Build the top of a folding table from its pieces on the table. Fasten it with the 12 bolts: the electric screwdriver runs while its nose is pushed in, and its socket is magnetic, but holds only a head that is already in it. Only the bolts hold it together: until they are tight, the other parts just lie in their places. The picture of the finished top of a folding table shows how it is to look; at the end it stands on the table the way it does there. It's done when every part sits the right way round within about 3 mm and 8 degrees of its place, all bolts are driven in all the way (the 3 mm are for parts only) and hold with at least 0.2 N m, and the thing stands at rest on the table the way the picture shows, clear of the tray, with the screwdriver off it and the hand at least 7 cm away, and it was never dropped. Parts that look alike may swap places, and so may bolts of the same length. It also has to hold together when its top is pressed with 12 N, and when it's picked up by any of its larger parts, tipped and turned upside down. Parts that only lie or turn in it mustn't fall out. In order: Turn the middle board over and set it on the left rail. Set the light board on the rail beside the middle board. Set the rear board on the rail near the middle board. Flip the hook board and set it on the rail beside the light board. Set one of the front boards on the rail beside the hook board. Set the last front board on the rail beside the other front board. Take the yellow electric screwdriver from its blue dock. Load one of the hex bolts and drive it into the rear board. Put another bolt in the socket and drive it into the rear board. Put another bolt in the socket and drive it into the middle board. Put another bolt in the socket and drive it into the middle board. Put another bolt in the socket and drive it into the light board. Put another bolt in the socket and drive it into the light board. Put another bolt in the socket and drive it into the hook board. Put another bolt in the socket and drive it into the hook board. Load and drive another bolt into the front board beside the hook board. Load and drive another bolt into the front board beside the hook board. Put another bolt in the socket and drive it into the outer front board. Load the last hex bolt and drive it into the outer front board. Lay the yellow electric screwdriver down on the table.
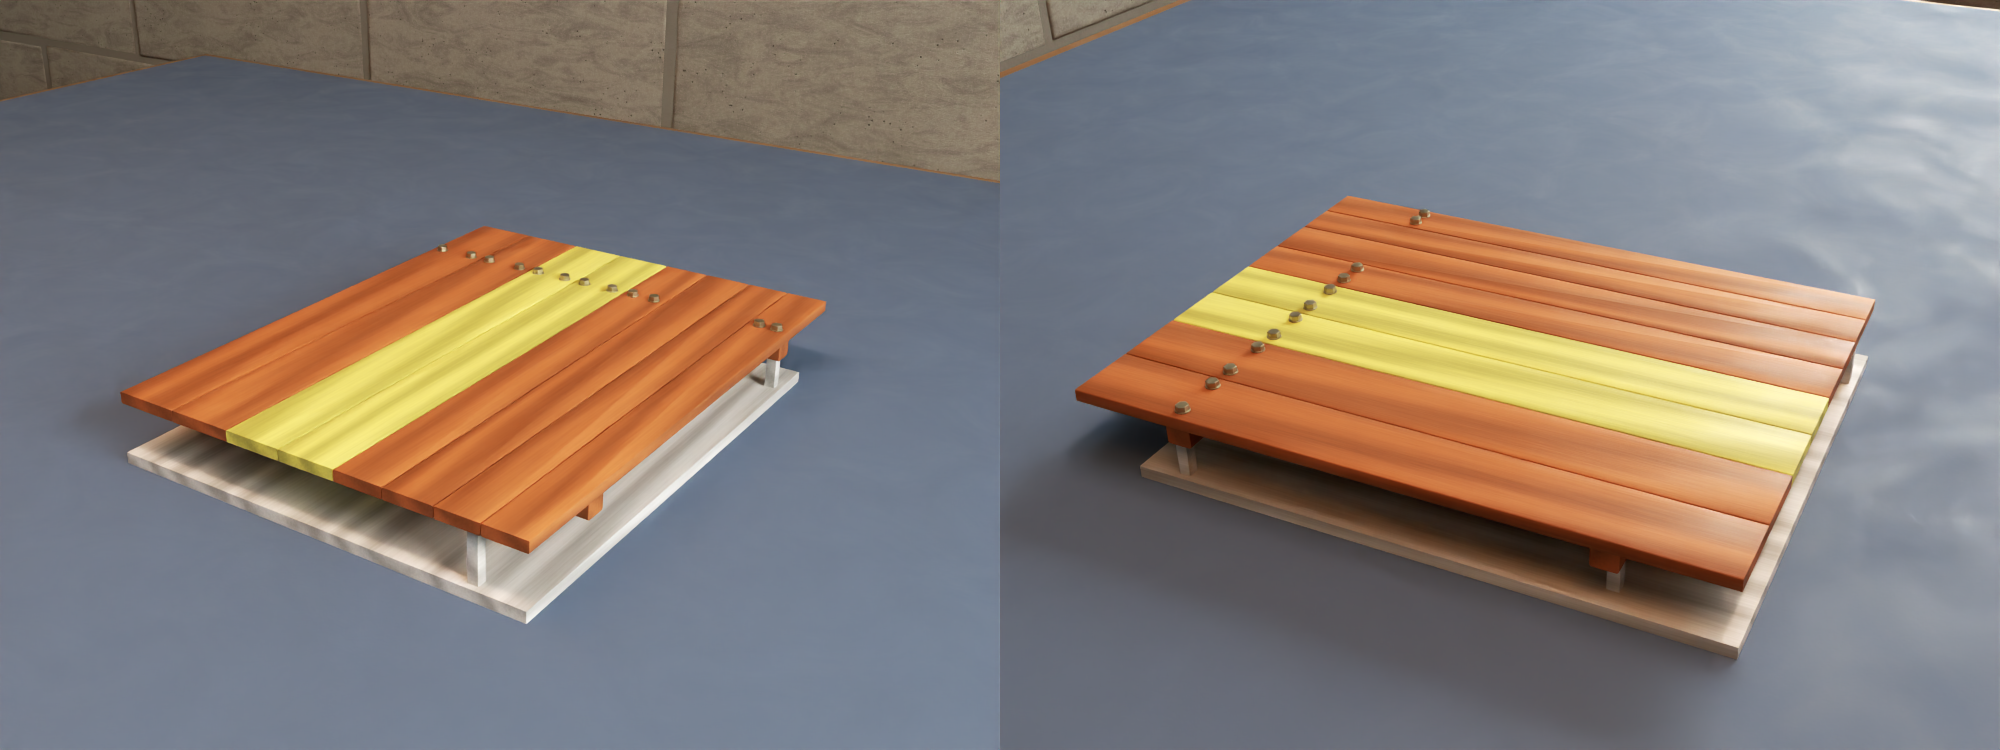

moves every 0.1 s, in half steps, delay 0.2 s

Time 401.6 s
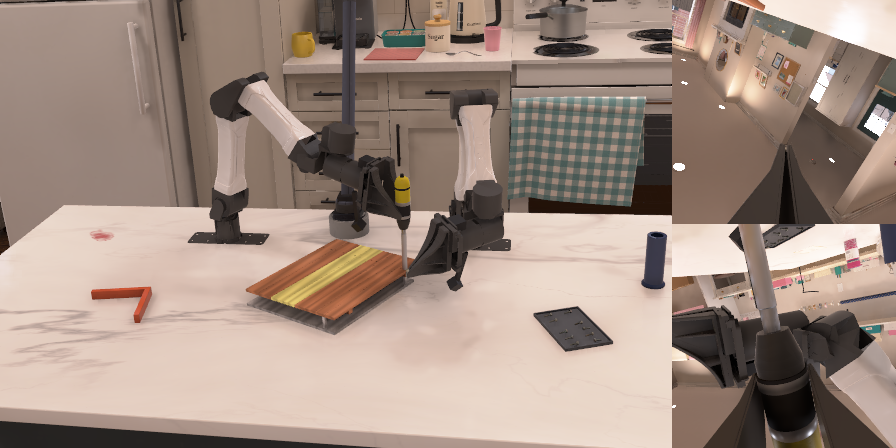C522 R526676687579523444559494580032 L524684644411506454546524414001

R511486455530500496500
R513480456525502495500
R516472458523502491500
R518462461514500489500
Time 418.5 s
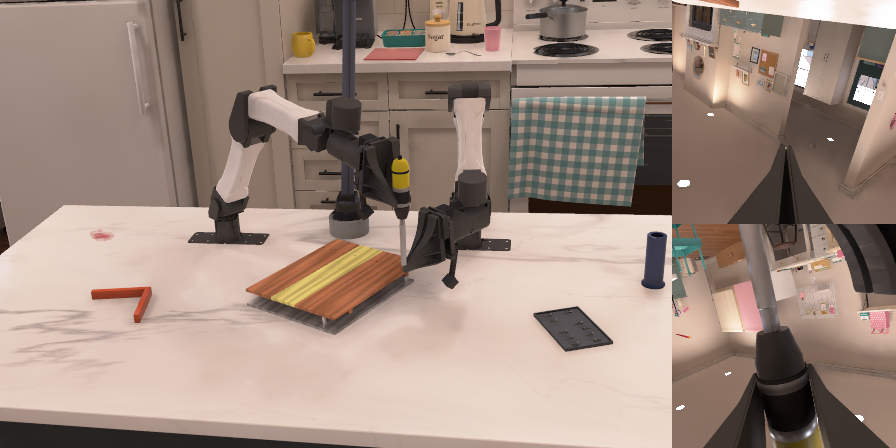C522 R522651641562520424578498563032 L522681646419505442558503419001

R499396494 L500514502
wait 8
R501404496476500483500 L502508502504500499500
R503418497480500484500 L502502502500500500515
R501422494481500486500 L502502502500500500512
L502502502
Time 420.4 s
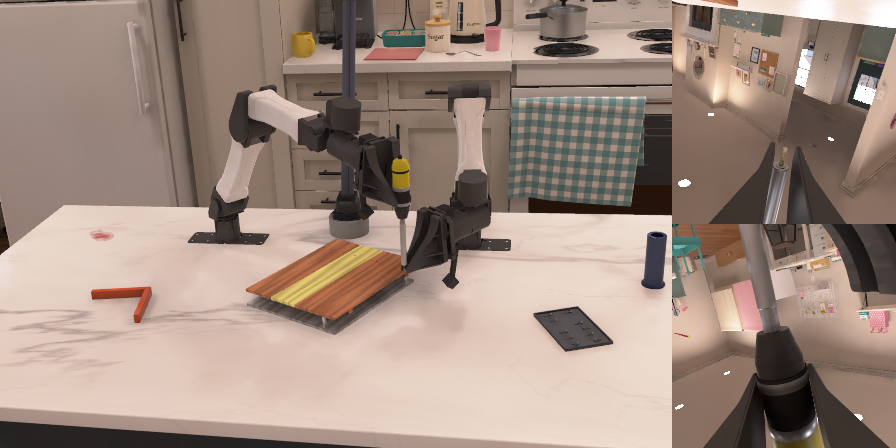C522 R522651641562520424577498563032 L523681646419505442559503419013

hold
hold
hold
hold
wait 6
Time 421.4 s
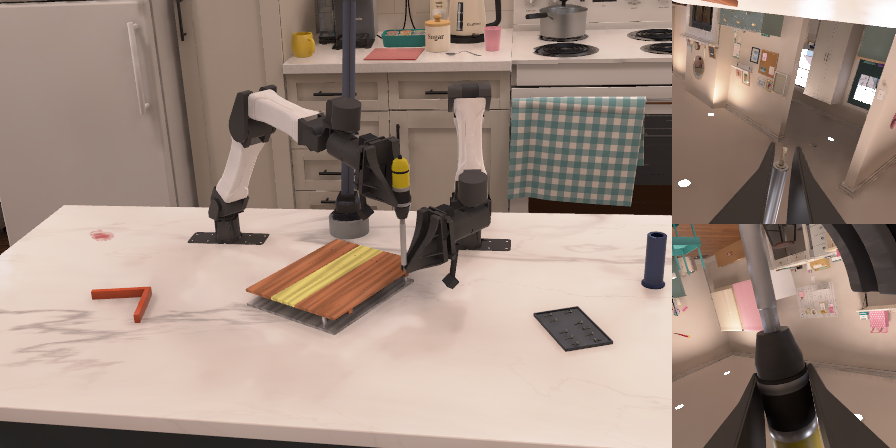C522 R522651641562520424577498563032 L523681646419505442559503419013

hold
hold
hold
hold
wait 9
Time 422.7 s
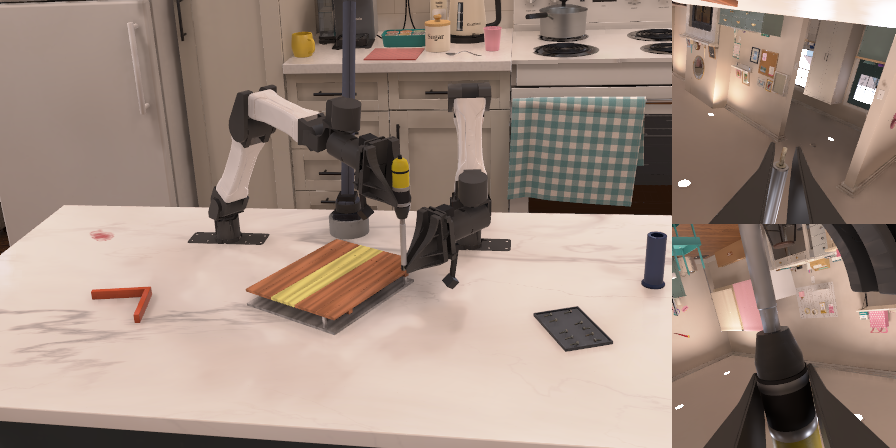C522 R522651641562520424577498563032 L523681646419505442559503419013

hold
hold
hold
hold
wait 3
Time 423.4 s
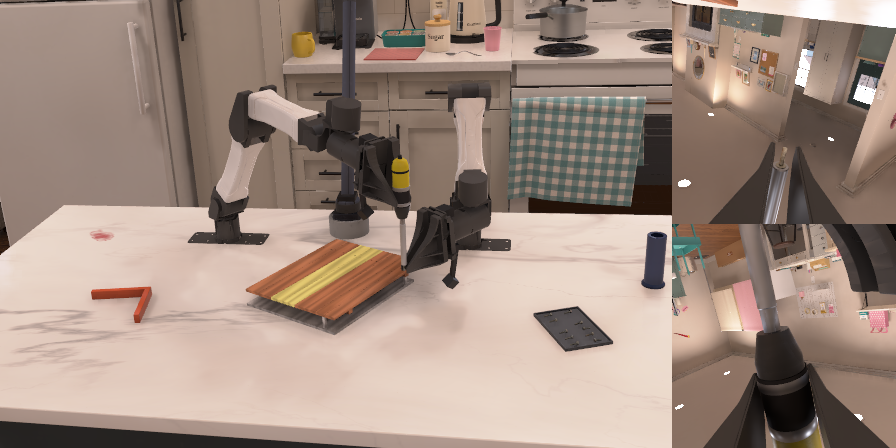C522 R522651641562520424577498563032 L523681646419505442559503419013

hold
hold
hold
hold
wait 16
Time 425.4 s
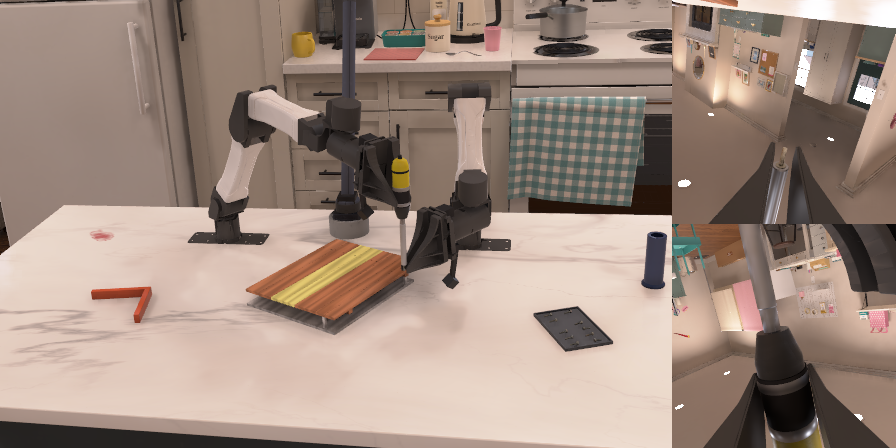C522 R522651641562520424577498563032 L523681646419505442559503419013

hold
hold
hold
hold
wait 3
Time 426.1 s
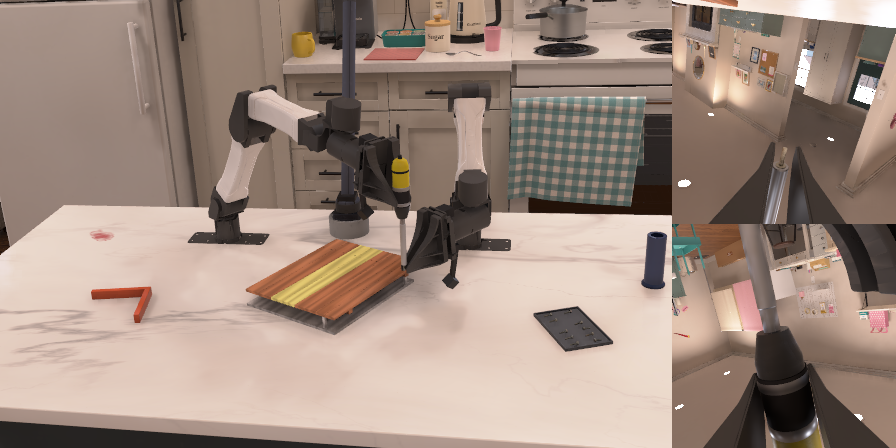C522 R522651641562520424577498563032 L523681646419505442559503419013

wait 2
L505502503
R501422496 L512502508
R499418496 L524506505502498498500
R501416496 L537510500501496494503
R500414498 L544522476505492487500
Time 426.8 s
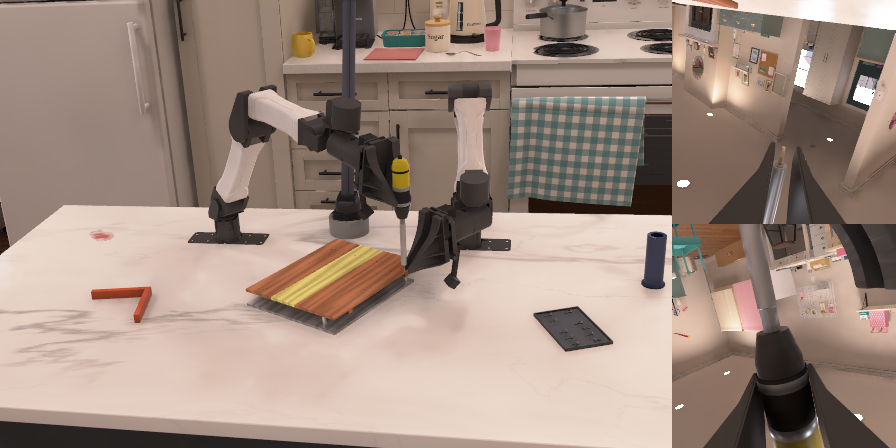C522 R522651641562520424577498563032 L525682646419506441559503419013

R498410498481500486500 L548534449512488479496
R495420507485498487500 L549540434517486474500
R494428520487496488500 L552546436518486472500
R492436530491494488500 L556550445522488471500
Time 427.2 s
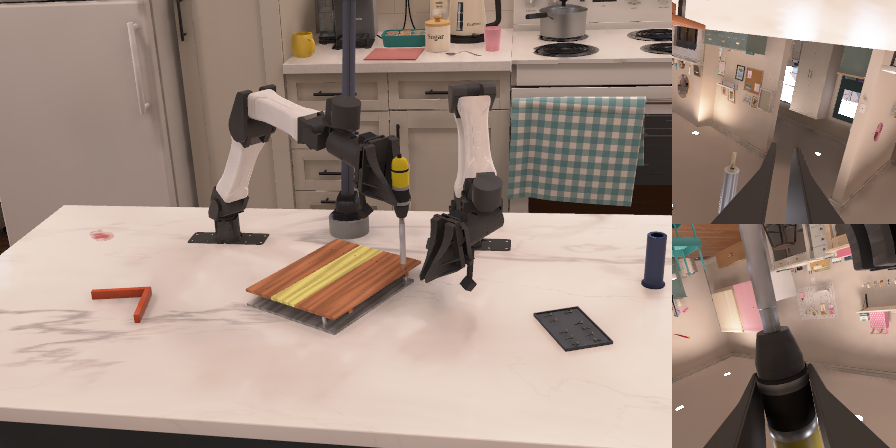C522 R521650641562521425577498563032 L533687640424517437564501423012

R489444533493492487500 L561552452522488469500
R496450540493490487500 L567544457522490469500
R497456542493492487500 L572538464522492469503
R496458538495494485500 L577528469522492467500
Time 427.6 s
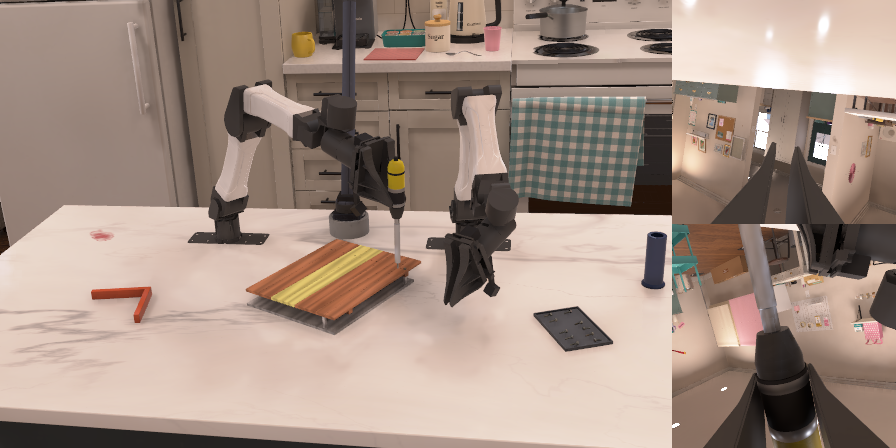C522 R520653648565526429574494567032 L544696629436540435570497429012

R502456540495494485500 L580524475521494465496
R513452544495492485500 L584520480519496465500
R518450547494492483500 L589518485520496467500
R523450548494490483500 L594516492522496467500
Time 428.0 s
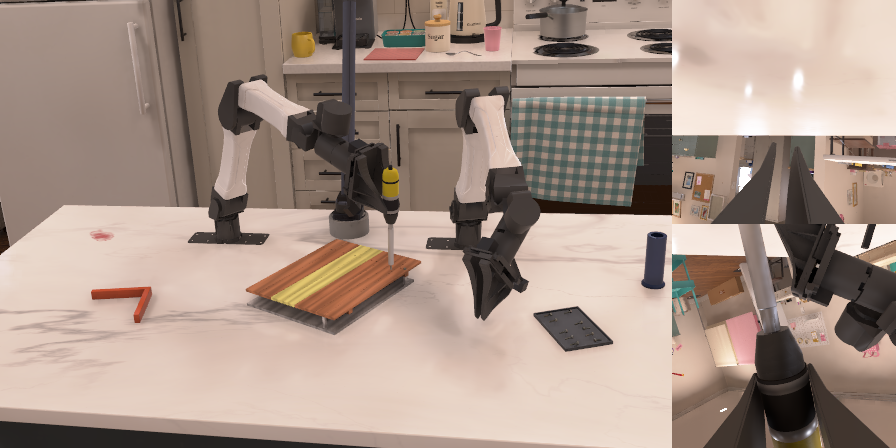C522 R518659656568532434572489568032 L559701623450562440572490431011

R524452546494490483500 L597512494524498466500
R528452543494490483500 L594512500524498468500
R527454541495490485500 L593516507526500470500
R527456541495488485500 L589518514527502472500
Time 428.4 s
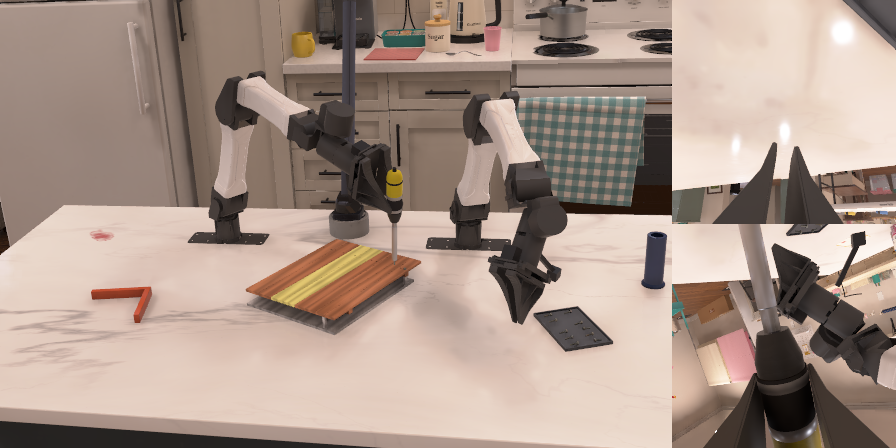C522 R521663667572536441568483571032 L577703621468580449570484430011

R527458539495486485500 L590516518529502471500
R525460531493488485500 L585518525531502473500
R523460520490492484500 L580522530532504477500
R520460508490494484500 L571524536533506481500
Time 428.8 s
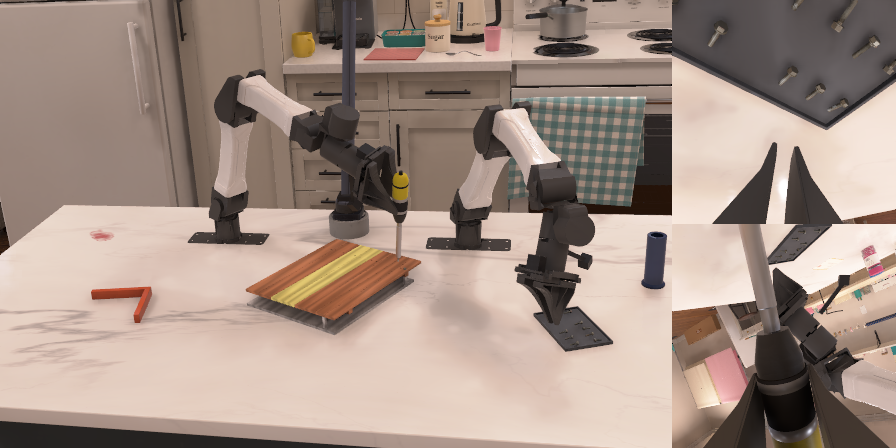C522 R523667675575540448563478574032 L593706623482591462567483428011

R518460498 L564522540533506483500
R519454494 L548516535528506486500
R517454492 L532512526521504492500
R517452492 L515506515511502496500
